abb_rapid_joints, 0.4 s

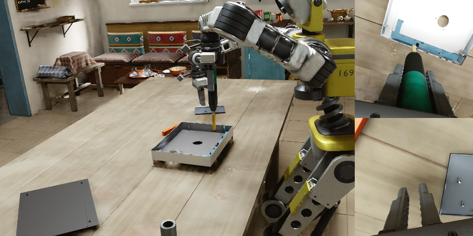R joints 90 61 -105 89 -85 79 4, 448 -353 83, -9 4 -99, 38 -92 -7, 16. L joints 126 29 -107 111 -60 82 70, 360 75 282, 0 0 -100, -10 -100 0, 31. Torso joints 375. Base. Camera 238 1359 647, 18 -92 -34, -98 -16 -7
T_ROB_R: MoveAbsJ [90.3,60.8,-105.2,88.7,-85.1,78.8,4.5], vmax, fine, tool0;
T_ROB_R: g_MoveTo 16.1;
T_ROB_L: MoveAbsJ [126.3,28.6,-106.6,111.2,-59.7,81.5,69.9], vmax, fine, tool0;
T_ROB_L: g_MoveTo 31.2;
Set_torso [375.2];
Set_base [0.0,0.0,0.0];

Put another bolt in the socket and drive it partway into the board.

T_ROB_R: MoveAbsJ [89.0,69.4,-105.5,90.5,-87.7,76.3,15.6], vmax, fine, tool0;
T_ROB_R: g_MoveTo 11.1;
T_ROB_L: MoveAbsJ [126.5,28.6,-106.5,111.1,-59.6,81.7,69.9], vmax, fine, tool0;
T_ROB_L: g_MoveTo 0.0;
Set_base [0.1,-0.2,0.0];
